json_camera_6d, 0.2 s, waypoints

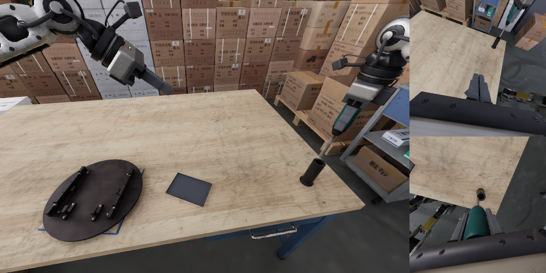R 385 -38 447, -1 76 65, 79 -39 47, 36. L -94 -117 395, 68 40 61, 29 62 -73, 0. Base. Head 11 40. Camera 543, 0 -77 -64
{"right": {"position": [0.385, -0.038, 0.447], "rotation": [-0.616, -0.512, 0.599, 0.788, -0.395, 0.473], "gripper": 0.036}, "left": {"position": [-0.094, -0.117, 0.395], "rotation": [0.672, -0.676, -0.301, 0.294, 0.617, -0.730], "gripper": 0.000}, "base": [0.000, 0.000, 0.000], "head": [0.191, 0.698]}

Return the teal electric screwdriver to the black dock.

{"right": {"position": [0.398, -0.035, 0.456], "rotation": [-0.616, -0.511, 0.600, 0.788, -0.398, 0.470], "gripper": 0.026}, "left": {"position": [-0.094, -0.117, 0.394], "rotation": [0.672, -0.676, -0.301, 0.294, 0.617, -0.730], "gripper": 0.005}, "base": [0.000, 0.000, 0.000], "head": [0.191, 0.698]}
